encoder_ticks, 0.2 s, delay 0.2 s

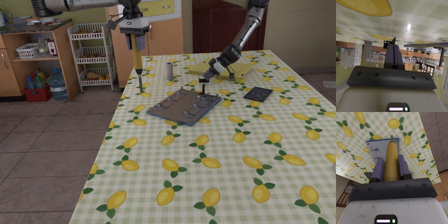R joints 91 56 -89 113 91 -91 -66, 479 -270 324, 0 0 -100, -84 -55 0, 31. L joints 71 51 -124 111 121 -34 83, 293 173 48, -38 -61 -69, 85 -53 0, 1. Torso joints 387. Base. Camera 1434 -613 571, -80 38 -47, 46 89 -6
3080,2684,1036,3333,3086,1009,1298,31,2853,2630,637,3305,3421,1656,2989,1,387,0,0,2048

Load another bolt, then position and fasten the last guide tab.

3082,2684,1037,3333,3087,1007,1297,0,2888,2645,633,3363,3345,1702,2924,0,387,0,0,2048
